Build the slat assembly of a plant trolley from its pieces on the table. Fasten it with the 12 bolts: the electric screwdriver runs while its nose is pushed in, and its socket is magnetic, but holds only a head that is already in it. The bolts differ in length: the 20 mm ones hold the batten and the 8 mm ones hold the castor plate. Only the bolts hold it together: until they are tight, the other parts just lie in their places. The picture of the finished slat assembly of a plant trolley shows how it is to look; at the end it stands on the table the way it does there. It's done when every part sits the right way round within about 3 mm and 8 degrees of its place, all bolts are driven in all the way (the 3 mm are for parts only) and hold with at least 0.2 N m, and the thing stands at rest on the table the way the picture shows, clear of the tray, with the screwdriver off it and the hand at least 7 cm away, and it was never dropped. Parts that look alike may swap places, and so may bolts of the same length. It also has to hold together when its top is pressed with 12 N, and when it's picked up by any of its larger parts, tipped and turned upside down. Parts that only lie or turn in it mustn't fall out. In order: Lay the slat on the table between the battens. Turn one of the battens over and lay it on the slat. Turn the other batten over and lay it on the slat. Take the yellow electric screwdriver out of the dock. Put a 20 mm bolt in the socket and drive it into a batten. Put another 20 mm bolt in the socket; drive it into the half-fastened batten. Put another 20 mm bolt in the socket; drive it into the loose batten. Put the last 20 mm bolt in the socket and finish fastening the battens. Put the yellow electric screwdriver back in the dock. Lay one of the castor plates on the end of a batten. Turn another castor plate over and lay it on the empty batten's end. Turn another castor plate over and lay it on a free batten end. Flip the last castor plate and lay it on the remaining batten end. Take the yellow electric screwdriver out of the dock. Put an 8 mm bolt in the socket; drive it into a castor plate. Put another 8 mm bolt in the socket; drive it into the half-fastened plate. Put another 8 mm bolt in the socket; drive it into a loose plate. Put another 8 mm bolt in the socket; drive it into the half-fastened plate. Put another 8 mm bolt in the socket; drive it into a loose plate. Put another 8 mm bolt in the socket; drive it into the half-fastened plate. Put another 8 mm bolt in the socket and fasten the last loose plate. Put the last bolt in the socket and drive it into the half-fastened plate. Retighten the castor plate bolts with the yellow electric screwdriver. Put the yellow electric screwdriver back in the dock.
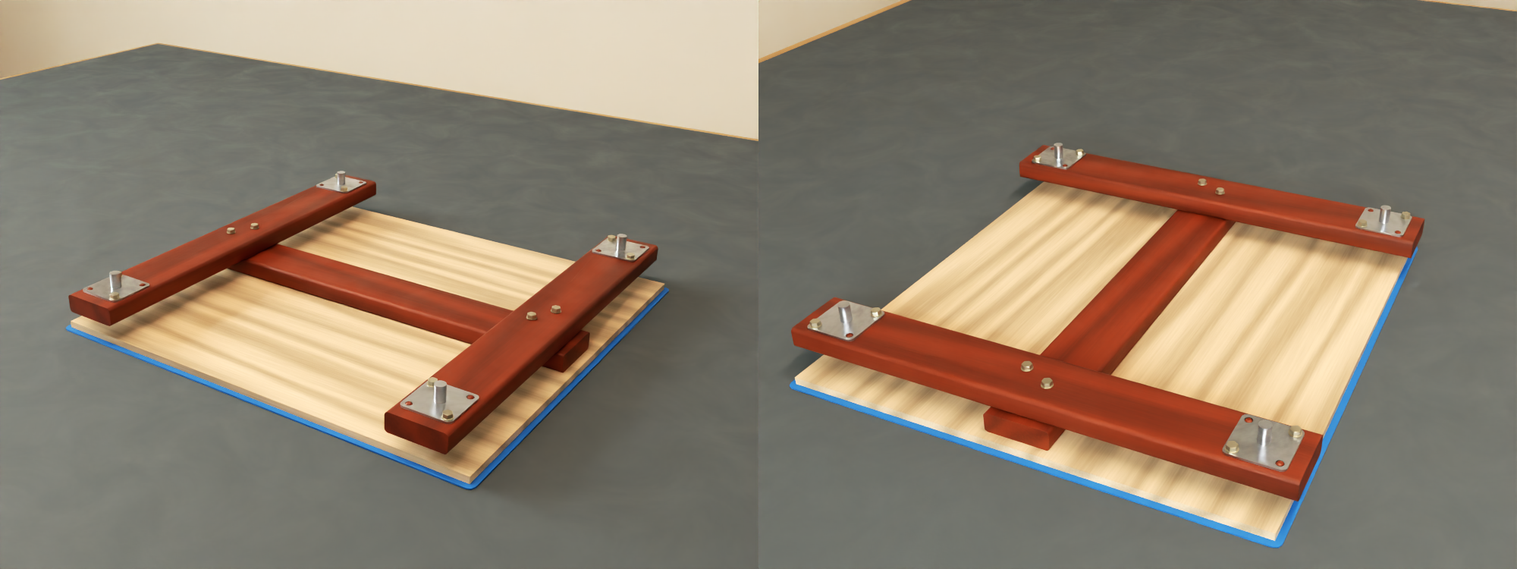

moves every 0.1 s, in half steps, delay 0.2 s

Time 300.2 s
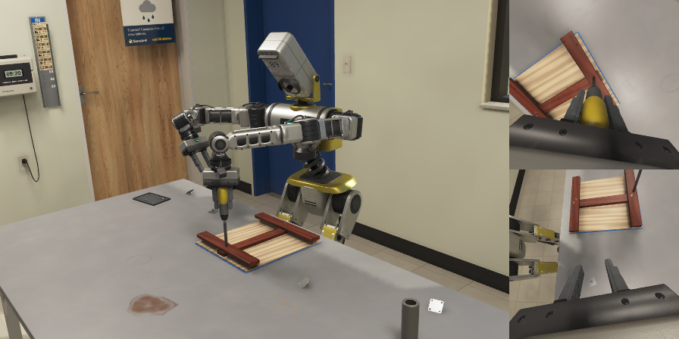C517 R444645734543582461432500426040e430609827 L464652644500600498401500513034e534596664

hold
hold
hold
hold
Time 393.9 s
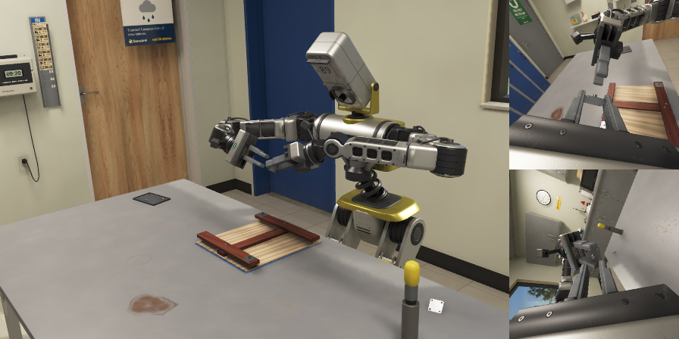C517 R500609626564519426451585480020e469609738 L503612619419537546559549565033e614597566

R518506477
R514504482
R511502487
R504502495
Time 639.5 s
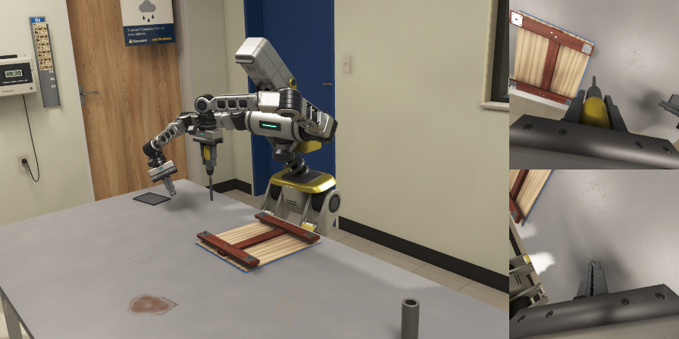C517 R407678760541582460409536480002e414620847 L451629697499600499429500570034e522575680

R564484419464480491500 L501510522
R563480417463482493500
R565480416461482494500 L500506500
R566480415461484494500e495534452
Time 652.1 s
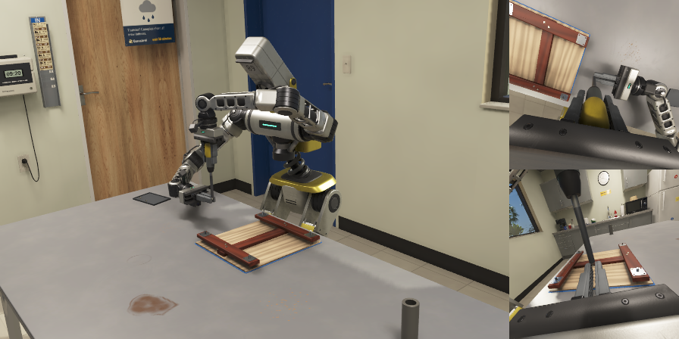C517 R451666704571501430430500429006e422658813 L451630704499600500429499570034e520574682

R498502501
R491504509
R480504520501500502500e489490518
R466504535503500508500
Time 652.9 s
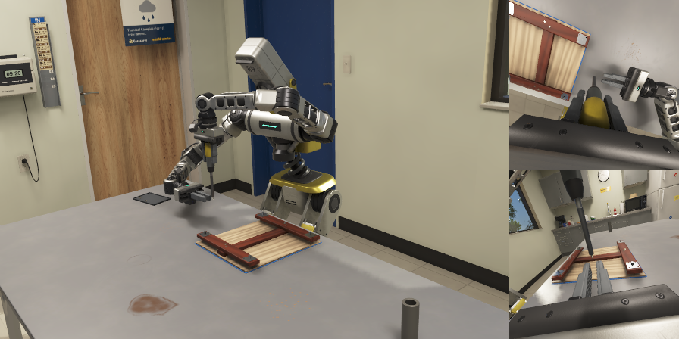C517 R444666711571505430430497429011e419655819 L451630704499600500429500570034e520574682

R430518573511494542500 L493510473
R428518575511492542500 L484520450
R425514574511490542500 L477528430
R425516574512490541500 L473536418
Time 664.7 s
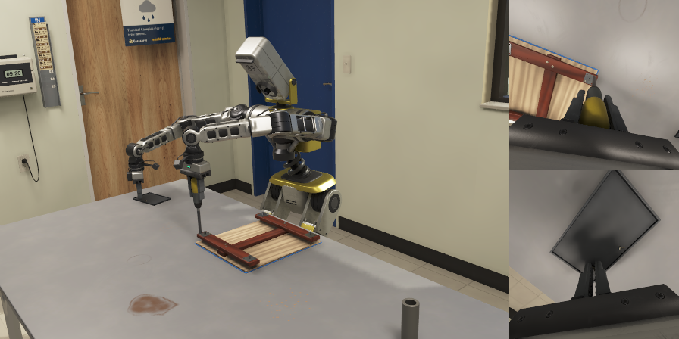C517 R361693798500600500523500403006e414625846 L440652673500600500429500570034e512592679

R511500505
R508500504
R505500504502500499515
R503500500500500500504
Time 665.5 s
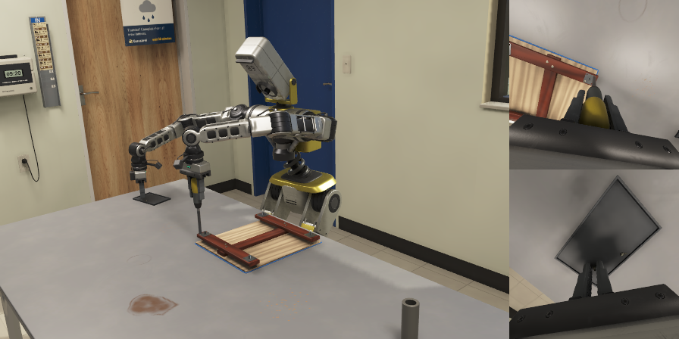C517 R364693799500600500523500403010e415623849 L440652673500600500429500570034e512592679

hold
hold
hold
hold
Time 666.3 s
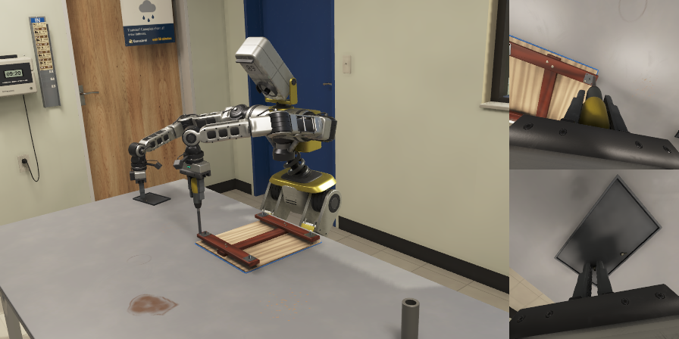C517 R364693799500600500523500403010e415623848 L440652673500600500429500570034e512592679

R488500497
R490498497
R492500499
R496502498
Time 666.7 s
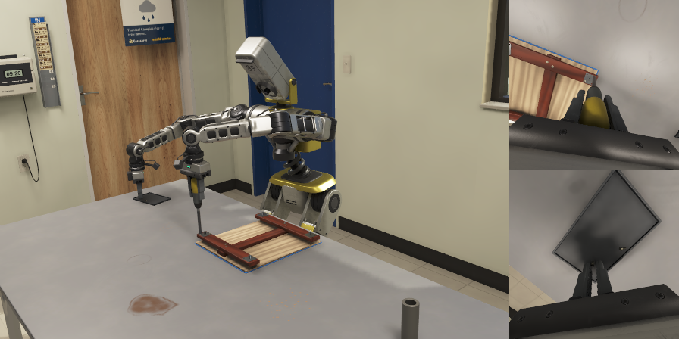C517 R361693799500600500523500403010e414624847 L440652673500600500429500570034e512592679

R499504498
R500504500
hold
R500502500
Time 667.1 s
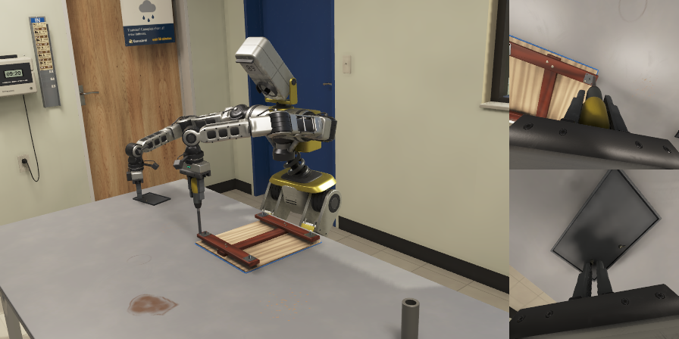C517 R361693798500600500523500403010e414625846 L440652673500600500429500570034e512592679

R500502500
hold
hold
hold
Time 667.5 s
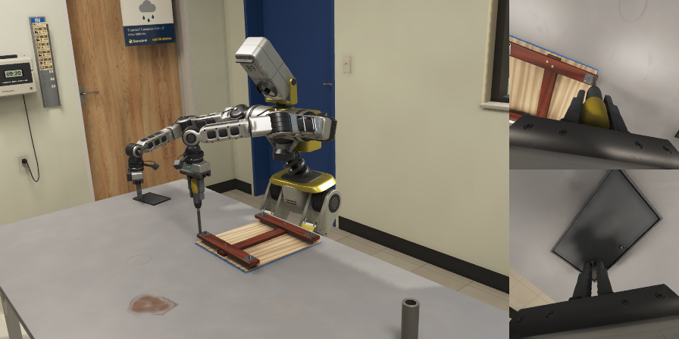C517 R361693798500600500523500403010e414625846 L440652673500600500429500570034e512592679

hold
hold
hold
R500500500500500500496
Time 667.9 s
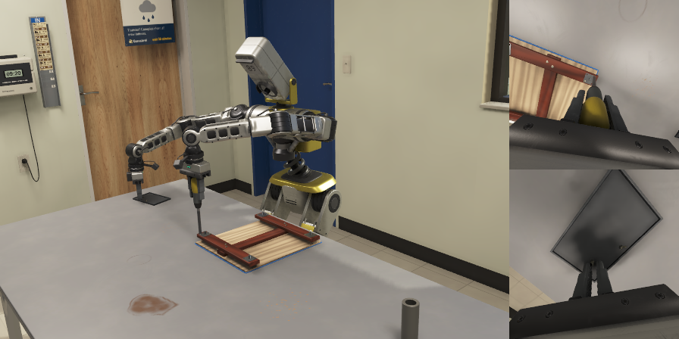C517 R361693798500600500523500403010e414625846 L440652673500600500429500570034e512592679

hold
L500508500
hold
hold
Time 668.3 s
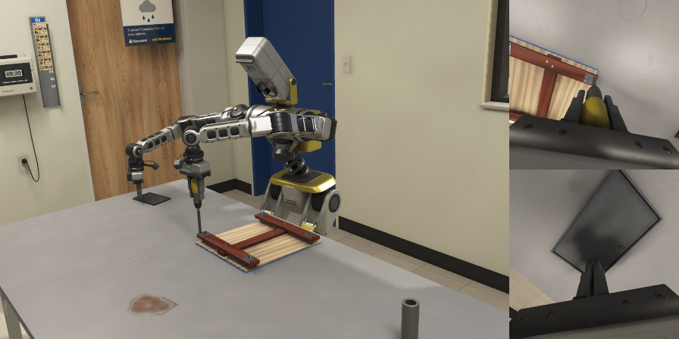C517 R361693799500600500523500403003e414625846 L440652673500600500429500570034e512592679

hold
R499500498500500500495
hold
hold
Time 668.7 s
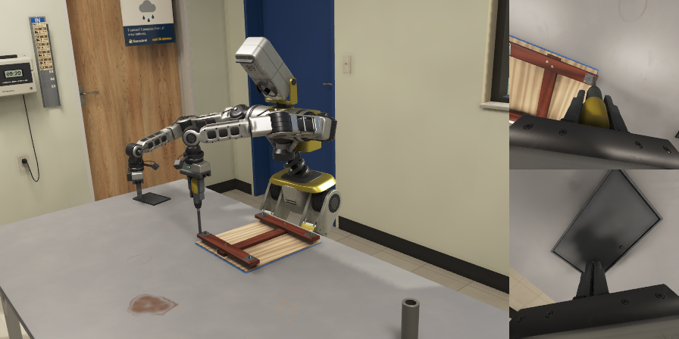C517 R361693799500600500523500403003e414625846 L440652673500600500429500570034e512592679

L499508498
R500502500 L499510498
hold
L500510500
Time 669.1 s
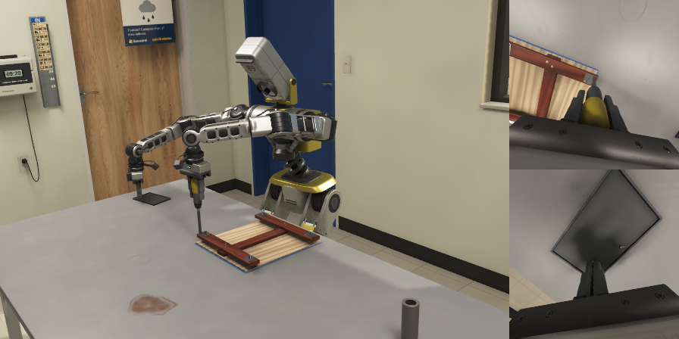C517 R361693798500600500523500403002e414625846 L440652673500600500429500570034e512593679

hold
hold
hold
hold
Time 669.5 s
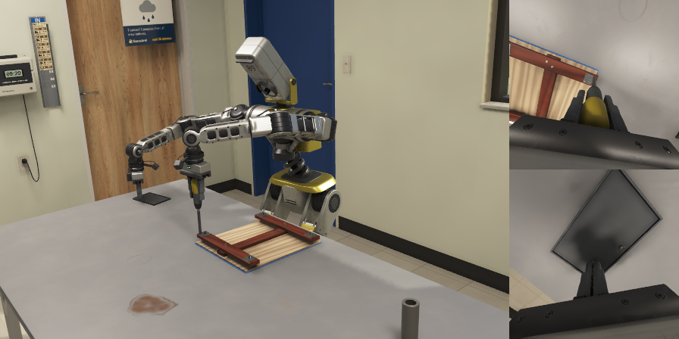C517 R361693798500600500523500403002e414625846 L440653673500600500429500570034e512593679

hold
hold
hold
hold
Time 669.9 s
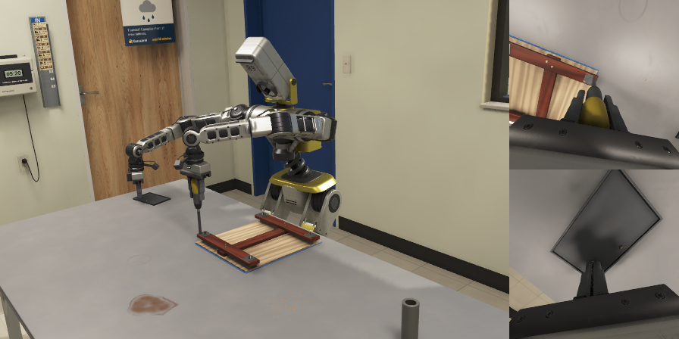C517 R361693798500600500523500403002e414625846 L440653673500600500429500570034e512593679

hold
hold
hold
hold
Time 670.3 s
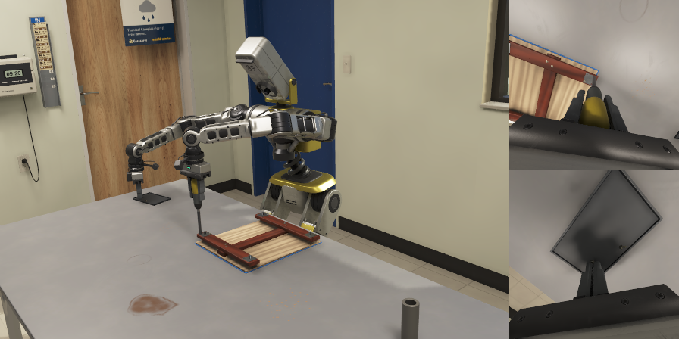C517 R361693798500600500523500403002e414625846 L440653673500600500428500570034e512593679

hold
hold
hold
hold
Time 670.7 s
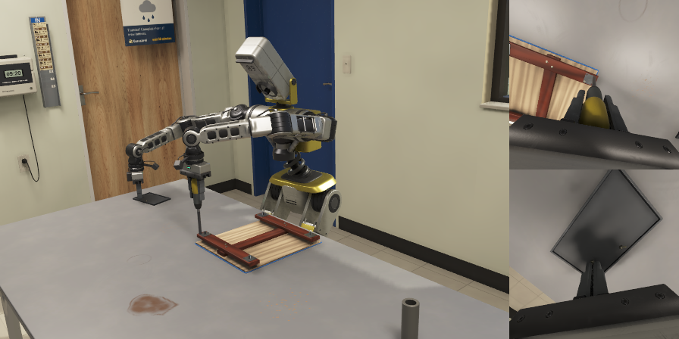C517 R361693799500600500523500403002e414625846 L440653673500600500429500570034e512593679

hold
hold
hold
hold
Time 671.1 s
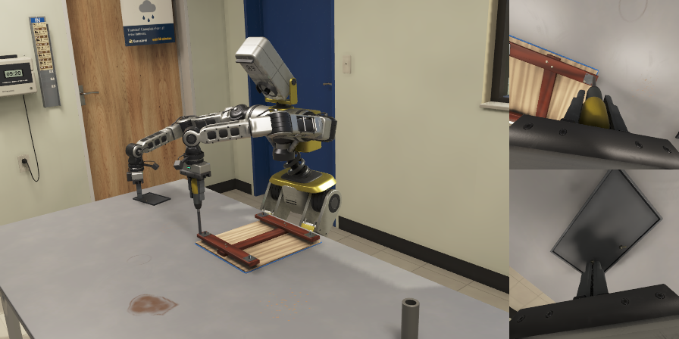C517 R361693799500600500523500403002e414625846 L440653673500600500429500570034e512593679

hold
hold
hold
hold
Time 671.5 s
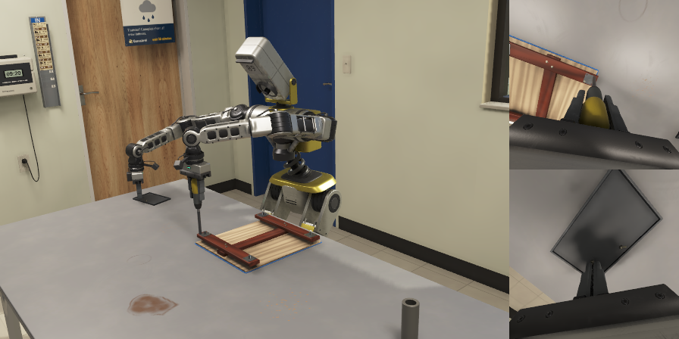C517 R361693799500600500523500403002e414625846 L440653673500600500429500570034e512593679

hold
hold
hold
hold
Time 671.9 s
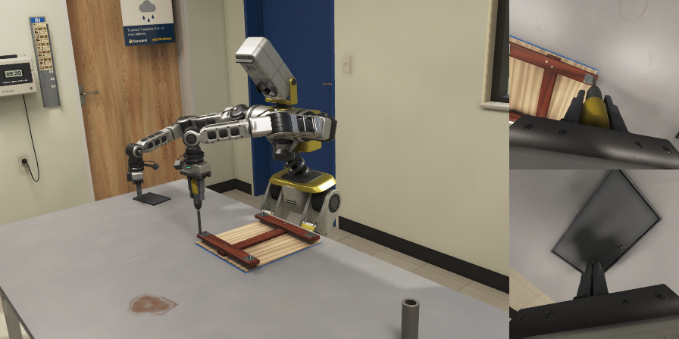C517 R361693799500600500523500403002e414625846 L440653673500600500429500570034e512593679

hold
R500492500 L500504500
R500480503 L500496500
R506468495498502497500 L500490500
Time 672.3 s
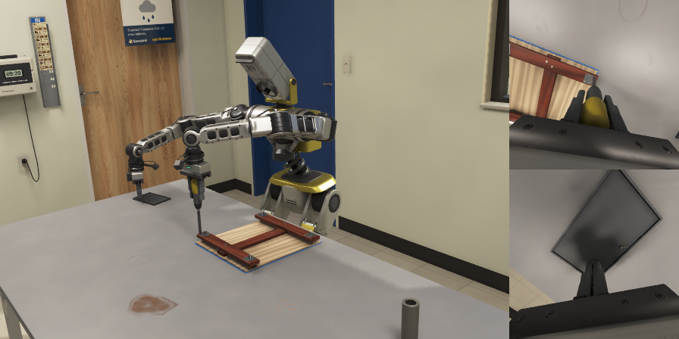C517 R361693799500600500523500403002e414625846 L440653673500600500429500570034e512593679

R517462483495504494500 L499488498
R533466464490510490500 L500480500
R550478444485518483500 L502478499
R565488430484522477500 L502470503
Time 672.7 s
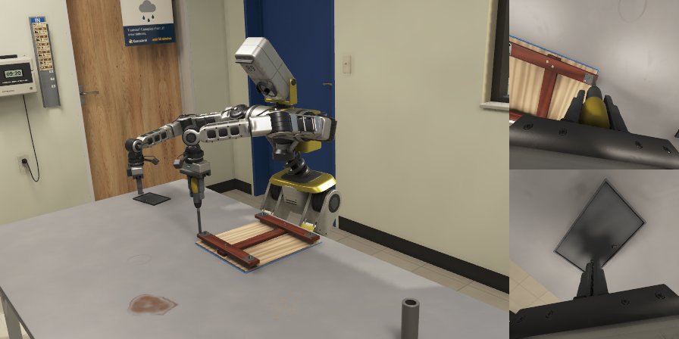C517 R363687796502600498520497402002e414623847 L440651673500600500429500570034e512592679

R574490421481522474500 L505456506
R577488419480522473500 L510448525
R579484418482522471500 L517448547e519458506
R577482419483522473500e495506489 L523452565
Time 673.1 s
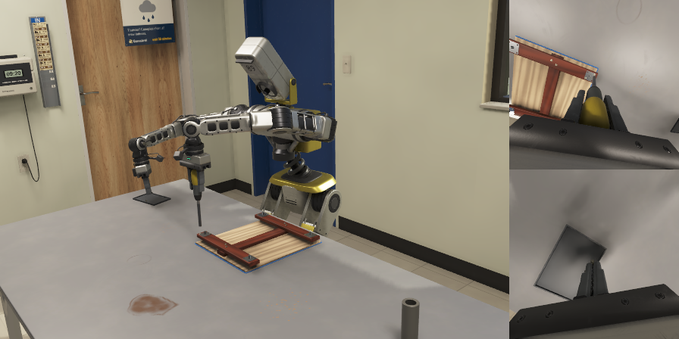C517 R377684781517597484503483402002e413624846 L441644674499600500429500570034e513589679

R577484419483522470500 L527452574
R576484420485522469500 L528452579
R574486421486520468500 L528452579
R572486423486520468500 L526456577500500500500
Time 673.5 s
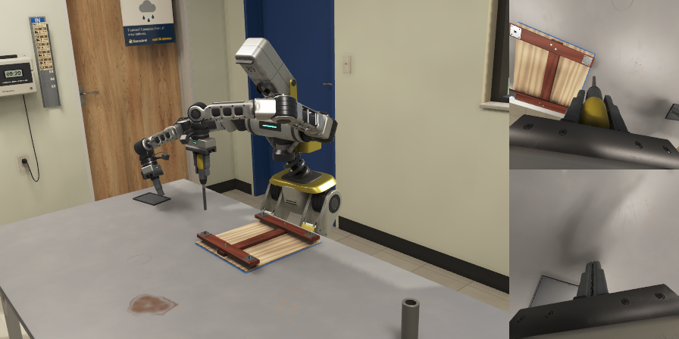C517 R394680764533589468482473405002e413626844 L446634688499600500429500570034e518580680

R574486424486520468500 L524460574
R574484424488518467500 L516478555
R572482423488518467500 L507502530
R571482424490516465500 L500514510
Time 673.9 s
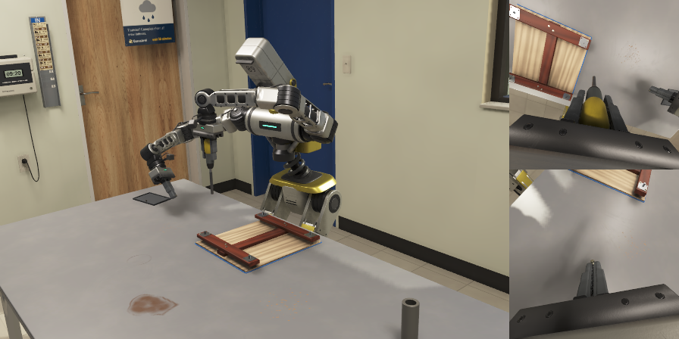C517 R409677747547576455462471412002e412630839 L451625704499600499429500570034e521573683

R571482424490516465500
R571482424491514464500e500528463
R572482425491514464500
R572480425491512464500
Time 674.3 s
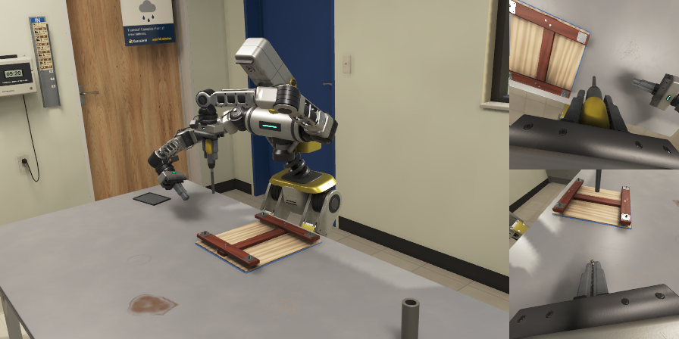C517 R423674733557561445447476419002e412637832 L452627706499600500429500570034e520572683

R573482427493510463500
R570482429493510463500
R567480432494508465500
R553482444494506472500
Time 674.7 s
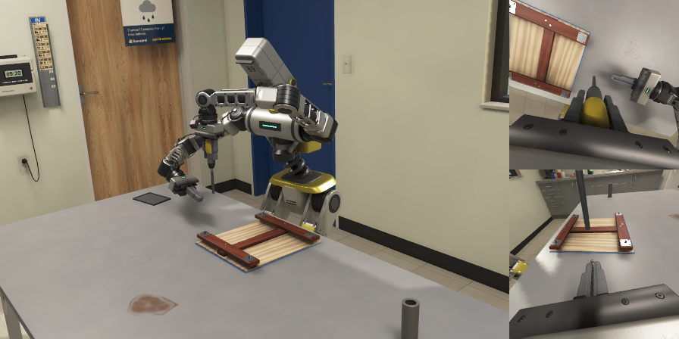C517 R440669715566538436434490426002e413644823 L452627706499600500429500570034e520572683

R535488460496504481500
R517494480497502490500
R507498493
hold
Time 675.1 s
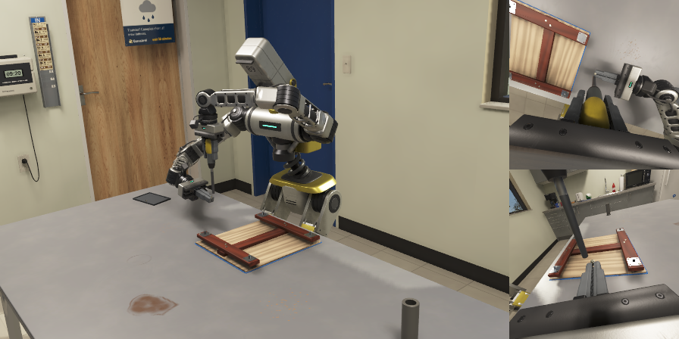C517 R450666704570523432430500428002e416652814 L452627706499600500429500570034e520572683

hold
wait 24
L500500497
L496504491
L494508485
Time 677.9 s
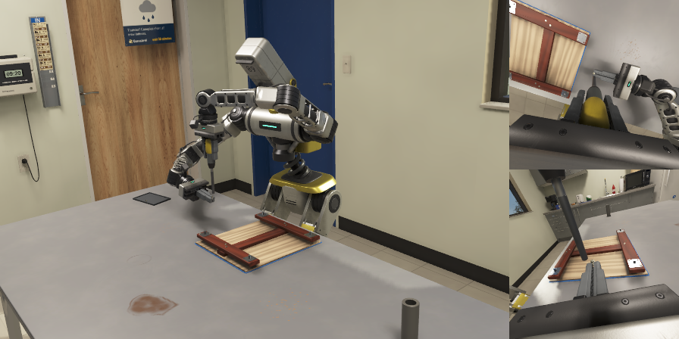C517 R450666704570523432430500428002e417652813 L452627706499600500429500570034e520572683

L495508489
L498506494
L499506498
L500506500
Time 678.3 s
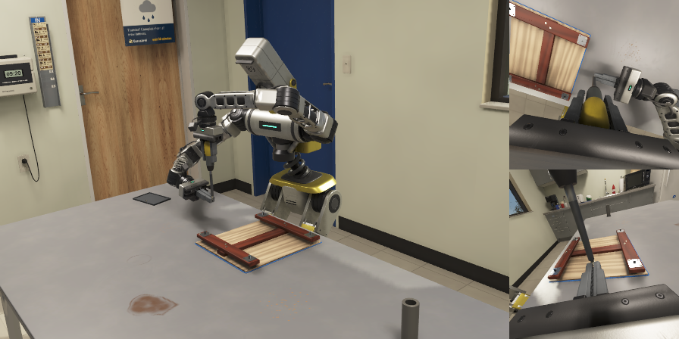C517 R450666704570523432430500428002e417652813 L451628704499600500429500570034e520574683

R500498500 L500508500
L501508502
L500508500
L500508500
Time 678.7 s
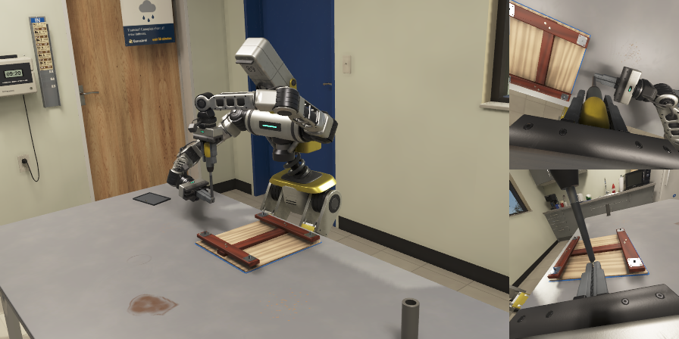C517 R450667704570524432430500428002e417652813 L450629704499600500429500570034e520574682

L500508500
hold
L502508499
hold
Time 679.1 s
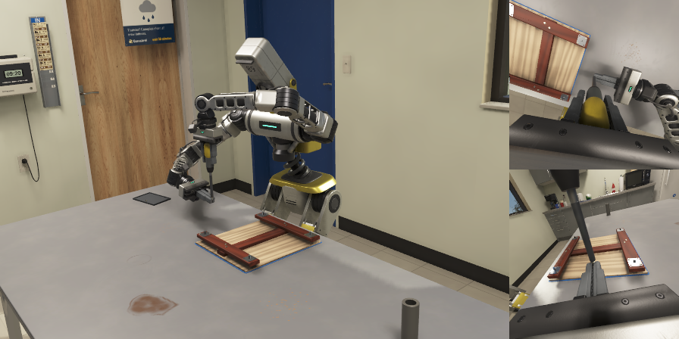C517 R450667704570524432430500428002e417652813 L450630704499600500429499570034e520574682

L502508499
R500496500499500498500
R500496500
hold
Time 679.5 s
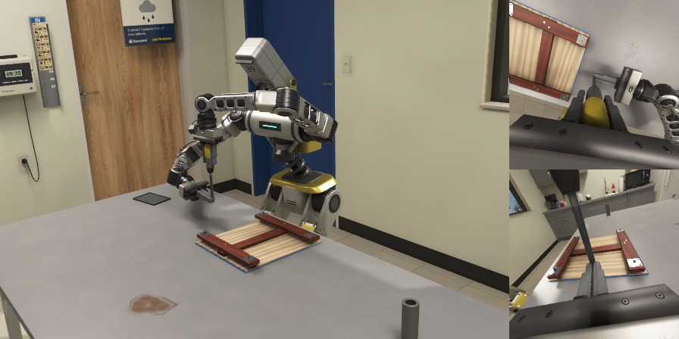C517 R450666704569524432430500428002e417652813 L450630704499600500429499570034e520575682

hold
hold
hold
hold
hold
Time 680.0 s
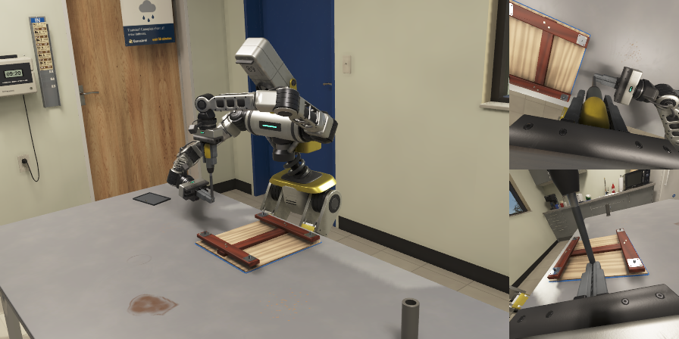C517 R450666704569524432430500429001e417652813 L450630704499600500429499570034e520575682

hold
hold
hold
hold
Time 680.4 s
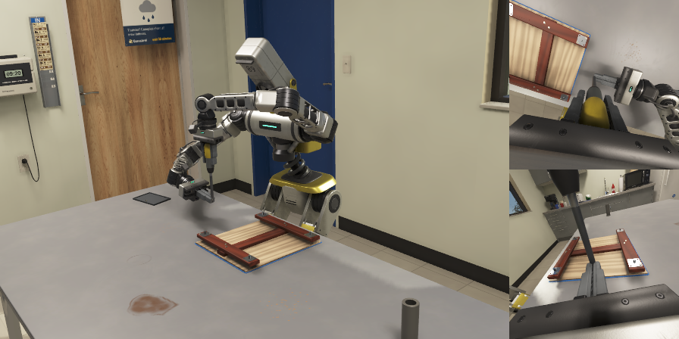C517 R450666704569524432430500429001e417652813 L450630704499600500429499570034e520575682

hold
hold
hold
hold
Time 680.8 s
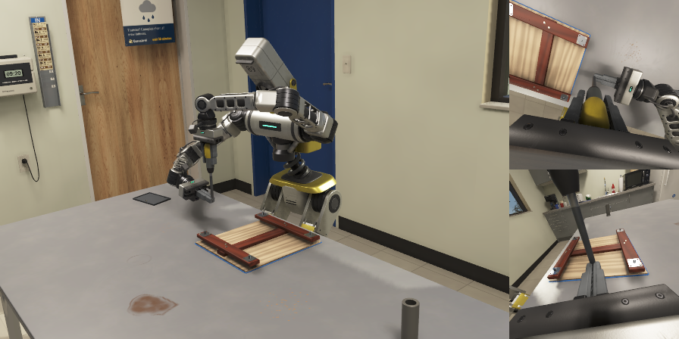C517 R450666704569524432430500429001e417652813 L450630704499600500429499570034e520575682

hold
hold
hold
hold
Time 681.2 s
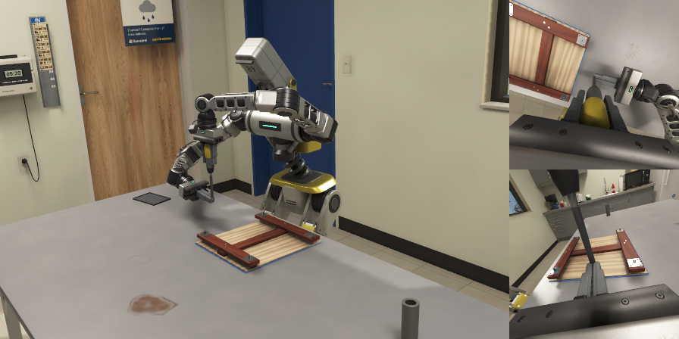C517 R450666704569524432430500429001e417652813 L451630704499600500429499570034e520575682

hold
hold
hold
hold
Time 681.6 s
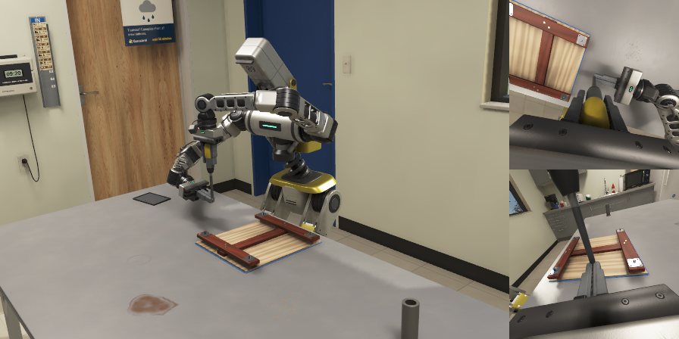C517 R450666704569524432430500429001e417652813 L451630704499600500429499570034e520575682

hold
hold
hold
hold
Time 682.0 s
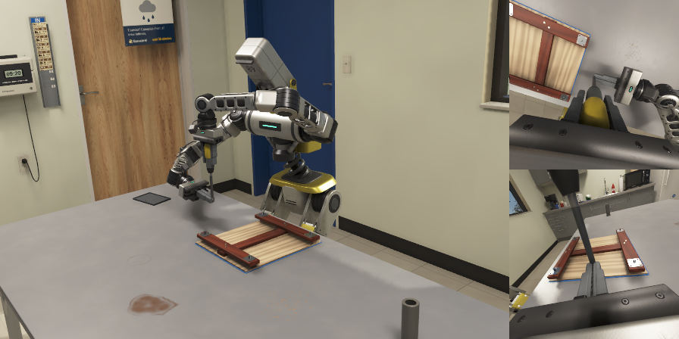C517 R450666704569524432430500429001e417652813 L451630704499600500429499570034e520575682

hold
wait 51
L500504500
R500498500499500498514 L500502500
R500498500499500498509 L500500500
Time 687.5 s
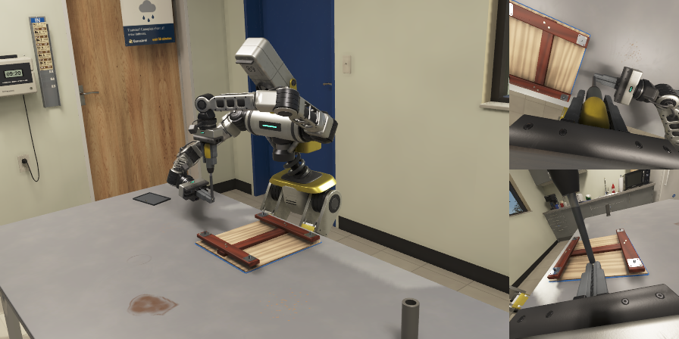C517 R450666704569524432430500429002e417652813 L451630704499600500429499570034e520575682

R501500502500500500500 L500498500
hold
R498502504
R490500510
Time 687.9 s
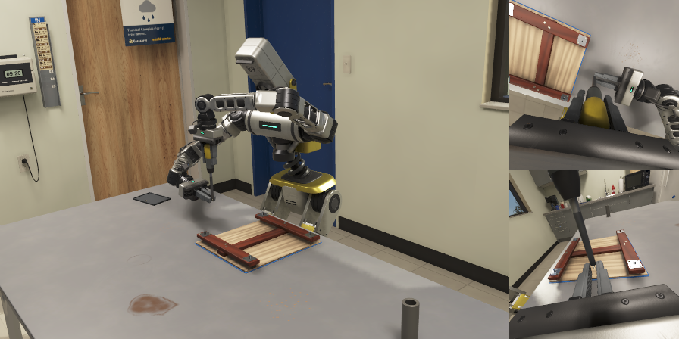C517 R450665704570523432430500429011e417652813 L451631703499600500429500570034e520575682

R481498521503502498500
R466500535520506490500
R456502545540510481500
R449508549557518473500
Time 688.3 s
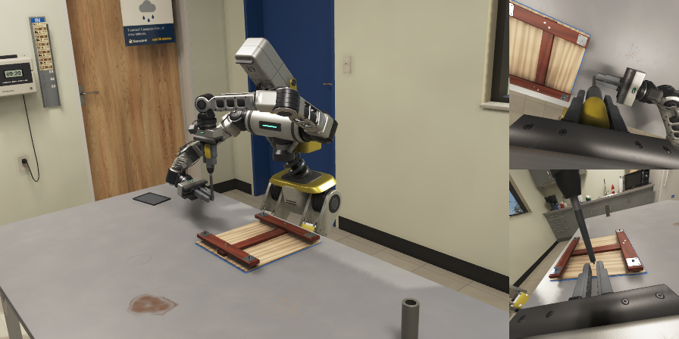C517 R449665705569523432430500429011e416652815 L451630703499600500429499570034e520575682

R449512552570526467500 L500498497
R449514549573532464500 L506498488
R449516549573534464500 L514502475
R448518548572538467500 L526506454
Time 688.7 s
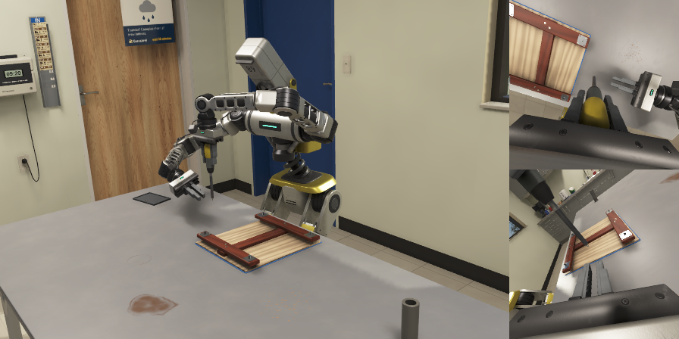C517 R438667716566537435425540447011e412642823 L451630703499600500429500570034e520575682

R446516549571542468500 L533508434
R448516550569546469500e492454523 L538510423
R446516552568550471500 L540512419499500498500
R446514552566554472500 L542512415e547510473
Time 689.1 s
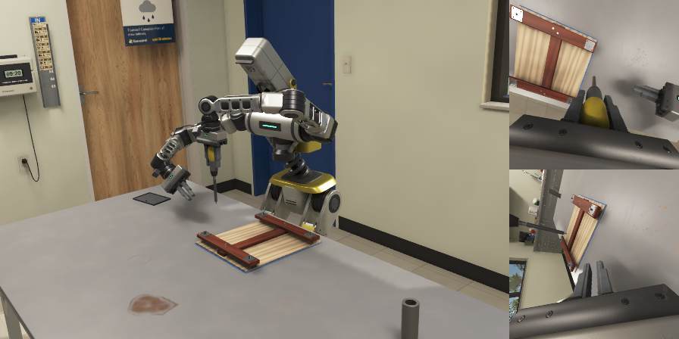C517 R427670726560554441432573498011e409633829 L455632694499600500429500570034e526576677

R448512550564556476500 L542512415
R446512552562558477500 L542510415
R446512552559562479500 L540512416
R446512552557564480500 L538510416
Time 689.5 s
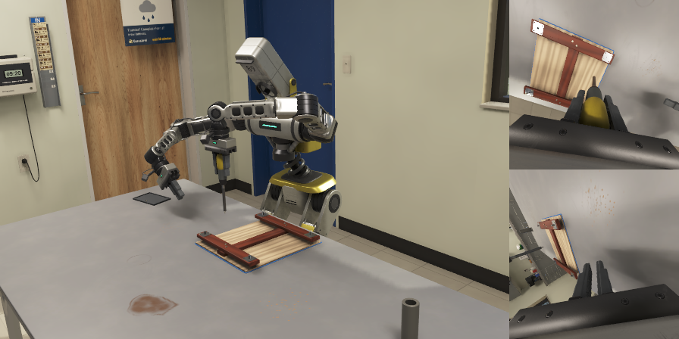C517 R416673737551569449459572556011e409624833 L464634676500600499429500570034e536579671

R446512552554566483500 L538508416
R447514553554570486500 L540510416
R447512553551572488500 L543512417
R447512553547574490500 L543510417e526512491
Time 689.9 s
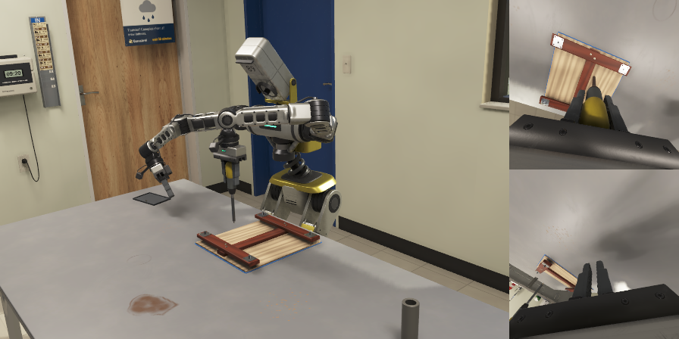C517 R404676749541582460503543590011e409620836 L472637658500600499429500570034e544583667

R449514552545576494500 L540510416
R448514555542578497500 L539512417
R447510553539580499500 L539516417
R446508552536580501500 L535516423
